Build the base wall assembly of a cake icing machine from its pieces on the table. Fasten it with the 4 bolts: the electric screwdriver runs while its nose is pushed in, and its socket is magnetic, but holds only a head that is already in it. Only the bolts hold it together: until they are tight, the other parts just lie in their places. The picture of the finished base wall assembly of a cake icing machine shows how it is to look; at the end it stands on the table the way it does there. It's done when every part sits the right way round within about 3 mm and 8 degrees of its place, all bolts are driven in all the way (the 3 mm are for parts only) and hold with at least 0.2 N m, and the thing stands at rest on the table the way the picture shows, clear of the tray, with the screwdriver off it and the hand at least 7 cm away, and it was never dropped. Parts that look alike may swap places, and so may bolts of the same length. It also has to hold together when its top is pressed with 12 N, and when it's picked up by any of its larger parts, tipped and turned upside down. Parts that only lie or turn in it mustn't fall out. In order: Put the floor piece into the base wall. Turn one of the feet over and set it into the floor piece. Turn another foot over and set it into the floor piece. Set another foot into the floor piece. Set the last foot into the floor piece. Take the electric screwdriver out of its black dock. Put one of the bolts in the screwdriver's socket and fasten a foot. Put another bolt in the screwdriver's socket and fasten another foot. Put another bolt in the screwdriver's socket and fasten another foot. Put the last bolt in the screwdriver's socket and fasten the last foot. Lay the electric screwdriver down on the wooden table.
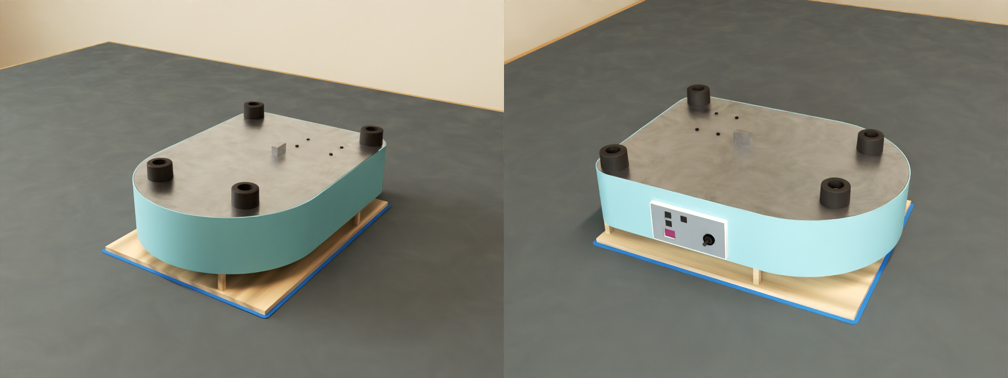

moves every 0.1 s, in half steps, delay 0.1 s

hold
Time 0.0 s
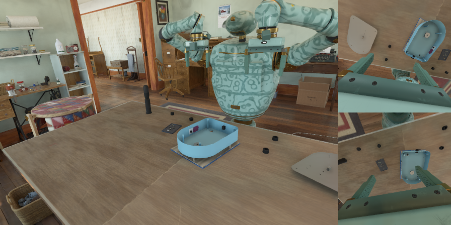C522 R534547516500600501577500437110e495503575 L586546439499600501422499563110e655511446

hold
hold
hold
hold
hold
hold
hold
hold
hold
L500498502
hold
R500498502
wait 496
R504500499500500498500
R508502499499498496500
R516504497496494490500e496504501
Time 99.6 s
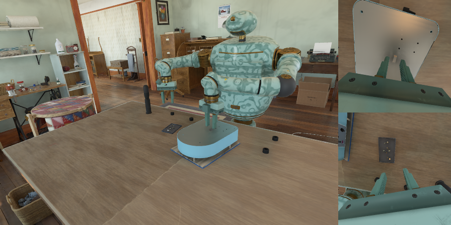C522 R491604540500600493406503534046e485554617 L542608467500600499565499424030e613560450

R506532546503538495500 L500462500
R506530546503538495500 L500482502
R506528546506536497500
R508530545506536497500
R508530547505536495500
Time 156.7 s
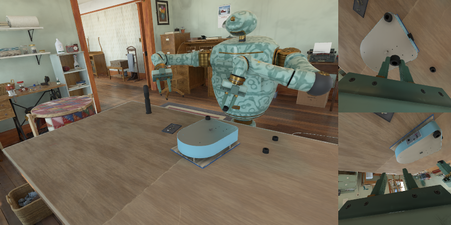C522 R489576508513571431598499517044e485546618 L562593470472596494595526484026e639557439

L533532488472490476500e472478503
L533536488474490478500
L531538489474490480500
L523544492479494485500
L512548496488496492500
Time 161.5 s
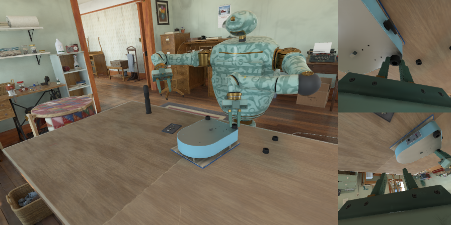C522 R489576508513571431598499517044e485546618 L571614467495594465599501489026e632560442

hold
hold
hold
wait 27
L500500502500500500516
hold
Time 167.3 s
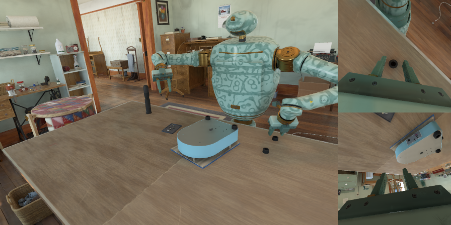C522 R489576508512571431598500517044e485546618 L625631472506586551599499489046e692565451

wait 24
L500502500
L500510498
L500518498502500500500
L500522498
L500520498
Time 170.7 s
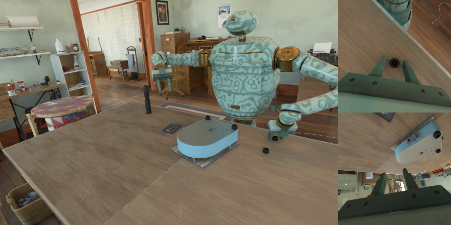C522 R489576508512571431598500517044e485546618 L625636471507585552599498489046e690567451

L500500500500500500460
L500500502500500500474
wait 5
L500492502
L500480500
L502472500
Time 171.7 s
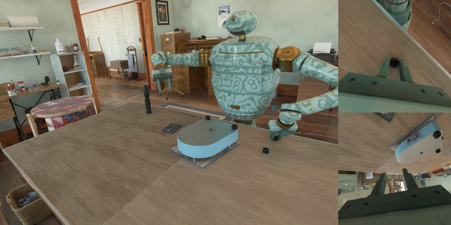C522 R489576508512571431598500517044e485546618 L625635471507585552599498489026e690567450

L502470502
L500476502
hold
hold
hold
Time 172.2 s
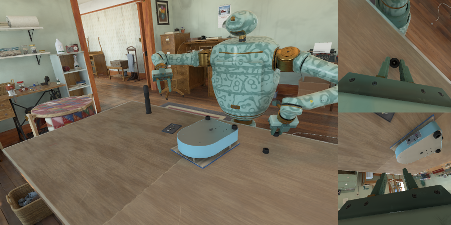C522 R489576508512571431598500517044e485546618 L625630471507585552599498489026e691565450

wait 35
L500494500
L500482500
L494468499500500502500
L473452494500494502500
L446444491502484500500
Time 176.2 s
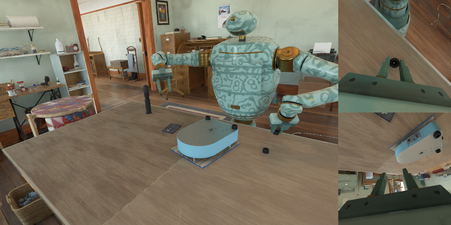C522 R489576508512571431598500517044e485546618 L623625471506585552599499490026e691563450

L419448489502476500500
L403456490500472500500
L397460491500470500500
L395460491500470500500
L397462489500470502500
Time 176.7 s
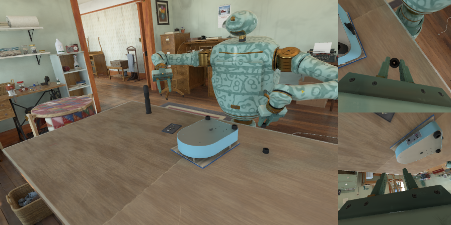C522 R489576508512571431598500517044e485546618 L603613468496585553599498510026e678564444

L394466487500468502500
L395470489498468500500
L393472491498468500500
L391476494498466502500
L391482492498466502500
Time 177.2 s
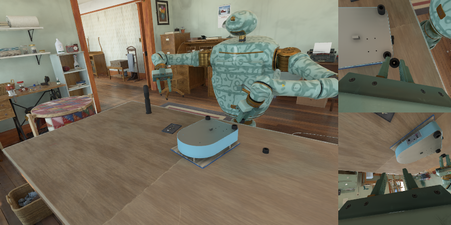C522 R489576508512571431598500517044e485546618 L576605466483585550593497537026e658564440

L389484492500466502500
L387486492500464502500
L387488490498464500500
L389492488498464500500e417484516
L391498488498464502500
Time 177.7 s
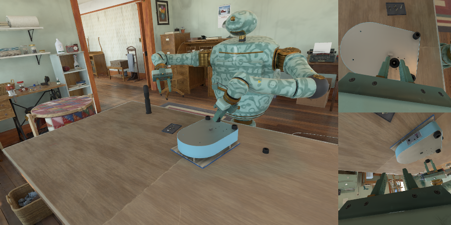C522 R489576508512571431598500517044e485546618 L543600463468585541575497566026e631561442

L392504488498464502500
L393508489498464500500
L397512491496466501500
L408518493496470503500
L428526494498474502500
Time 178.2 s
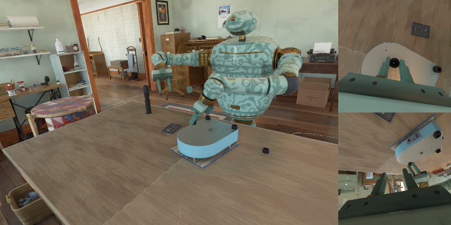C522 R489576508512571431598500517044e485546618 L515602461457586529552497586026e609559452

L457538495498484500500
L479546495498492500500
L493544497
L502534500
L502516500
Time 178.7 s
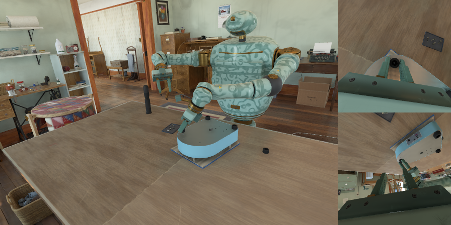C522 R489576508512571431598500517044e485546618 L507612460454586524543497590026e604564457

hold
hold
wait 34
L502502502498500498500
L504504501495500497500
L504504501
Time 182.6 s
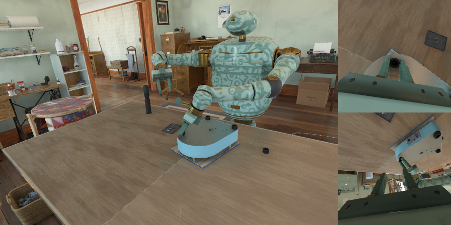C522 R489576508512571431598500517044e485546618 L507613460455586523543498590026e603564458

L502504502
hold
hold
hold
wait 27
L500500500500500500516
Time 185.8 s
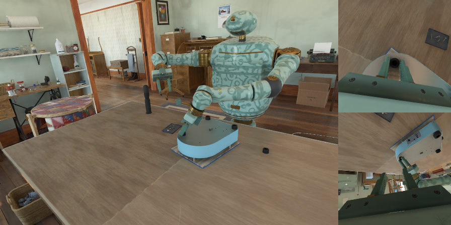C522 R489576508512571431598500517044e485546618 L507614461455587522543499590026e604564458

hold
L502498502
L502498502
L502498500
L500488500
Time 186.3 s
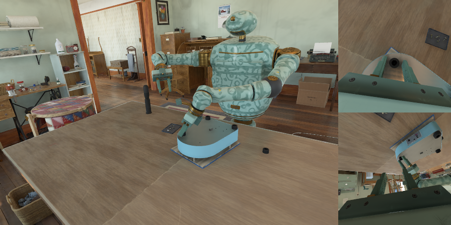C522 R489576508512571431598500517044e485546618 L507614461455587522543499590042e604564458

L502472500500500500504
L514452498
L532436497500500498500
L560444494499500496500e553466453
Re500494500 L590466491497502494500
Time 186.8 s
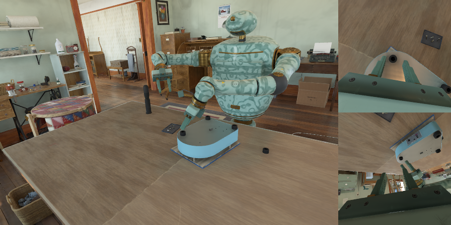C522 R489576508513571431598500517044e485546618 L514602460456587521542499591046e610558451

L605486487499502494500
L609492486499502494500
L611504486499502492500
L611510486499502492500
L609516486499502492500
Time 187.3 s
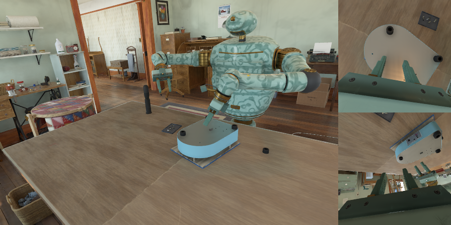C522 R489576508513571431598500517044e485545619 L542601456461590520543499590046e635556440

L609520486497502492500
L607522486497502492500
L607526486499502492500
L605532485499502492500
L603538483499500492500
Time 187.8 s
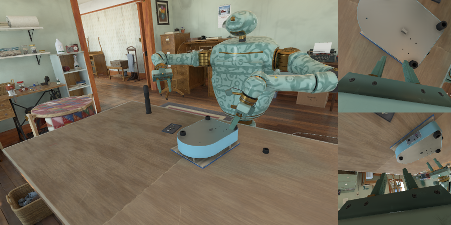C522 R489576508513571431598500517044e485545619 L569607451466592517544500590046e660557439

L601542483499500492500
L599546484497502494500
L594548482497502494500
L590552483497502494500
L569554487499500494500
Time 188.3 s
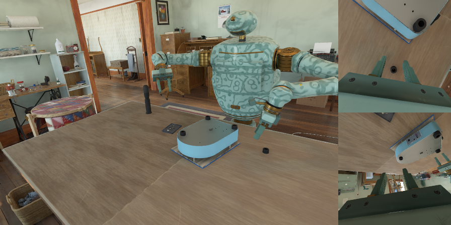C522 R489576508512571431598500517044e485545618 L592618447470594515544500590046e679559443

L545556490499500496500
L523548494
L510538498
L502522502
L500510502
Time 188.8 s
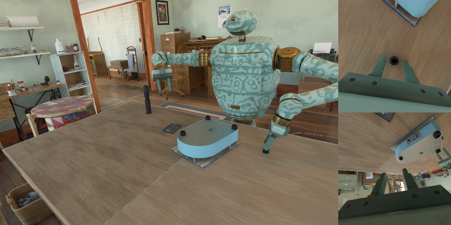C522 R489576508512571431598500517044e485545618 L601631445472595515545499589046e686562447

L500500500
hold
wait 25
L500502500
L500510500
L500518500
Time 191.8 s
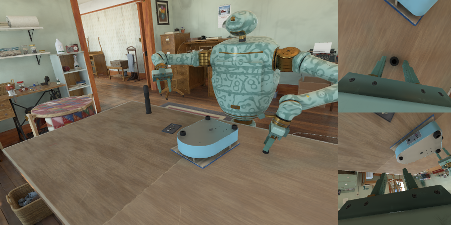C522 R489576508512571431598500517044e485545618 L601632445472595515545499590046e686562447

L502522502
L502520502
L502512502
hold
hold
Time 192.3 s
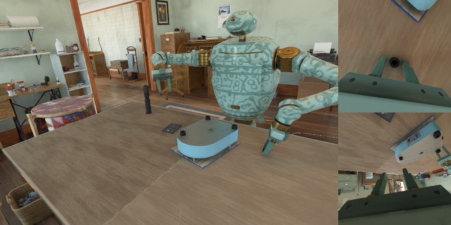C522 R489576508512571431598500517044e485545618 L601636445472595515545499589046e685564447

L500498500500500500460
L500498500500500500460
L500500500500500500460
L500500500500500500490
L500500500500500500490
L500500500500500500490
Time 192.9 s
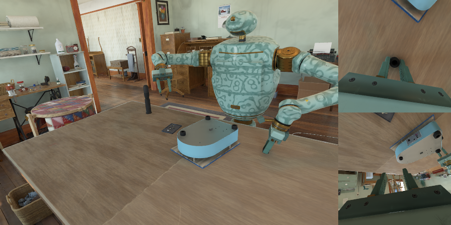C522 R489576508512571431598500517044e485545618 L601636445472595515545499589026e685564447

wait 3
L500492500
L500480502
L500470502
L500468502
L500476502
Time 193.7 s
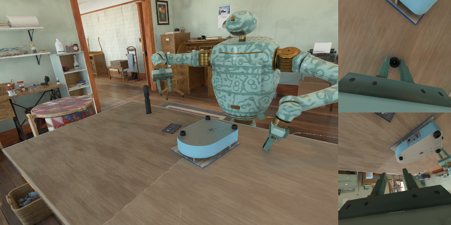C522 R489576508512571431598500517044e485545618 L601631445472595515545499590026e686562447

hold
hold
hold
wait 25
L502496500
L502486500
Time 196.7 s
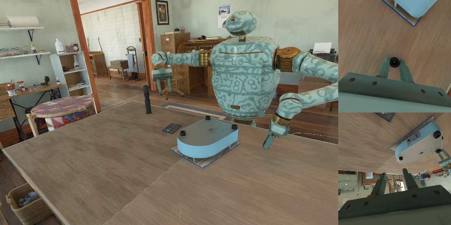C522 R489576508512571431598500517044e485545618 L601630445472595515545499590026e686561447

L498474498
L479458495500498500500e484484488
L456446493
L432448491500496498500
L413456488500494500500
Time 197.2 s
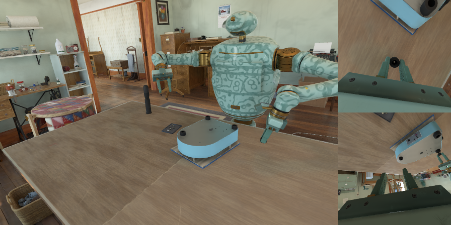C522 R489576508512571431598500517044e485545618 L593619444472595514543499590026e679558443

L405464489500494500500
L403466490498494500500
L403470490498492500500
L405472489498492500500
L405474491498492500500
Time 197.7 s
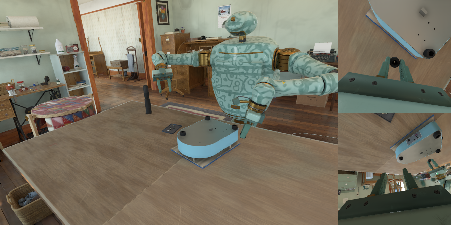C522 R489576508512571431598500517044e485545618 L567611441472595513537499593026e655557438

L402476496498492500500
L400478498498492500500
L400480498498492502500
L400486496498492502500
L404488496498492500500
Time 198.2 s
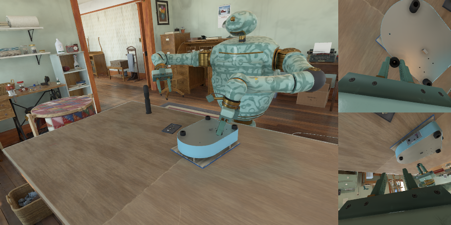C522 R489576508512571431598500517044e485545618 L541605440472595511531499595026e628555442

L414496496498494500500
L431508497496494503500
L457526497
L479540497
L496540499
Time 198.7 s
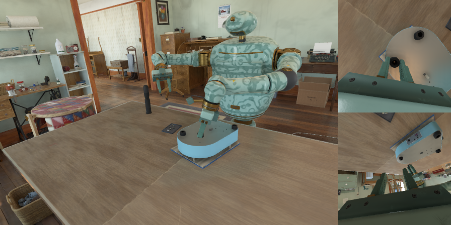C522 R489576508512571431598500517044e485545618 L525609439471595508527500596026e612557449

L502530500500500500500
L504516499
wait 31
L500500502
L500502502
L498504502
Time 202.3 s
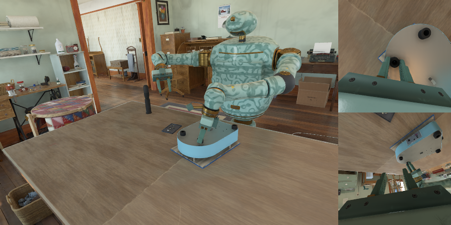C522 R489576508512571431598500517044e485545618 L525614439471595508527500596026e612559450

L498504502
L500504502
hold
L502502500
hold
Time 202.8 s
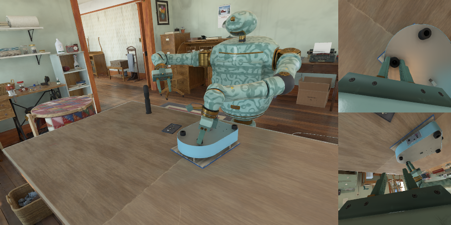C522 R489576508512571431598500517044e485545618 L525615440471595508527500596026e612560450

hold
hold
hold
hold
R500498500
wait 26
L502502500500500498516
hold
L500498500
hold
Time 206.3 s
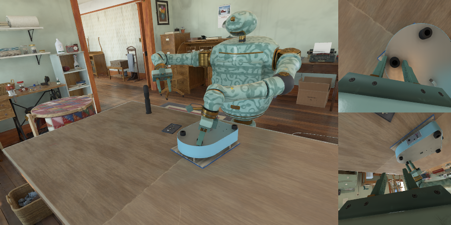C522 R489576508512571431598500517044e485545618 L525615440472596508527500596042e611560450

L500494502
L500488500
L502476500e503480495
L502460502
L502450502
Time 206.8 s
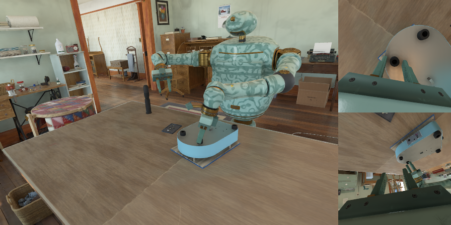C522 R489576508512571431598500517044e485545618 L525611439472596508527500596042e611558450

L500456502
L498470500
L498484500
hold
hold
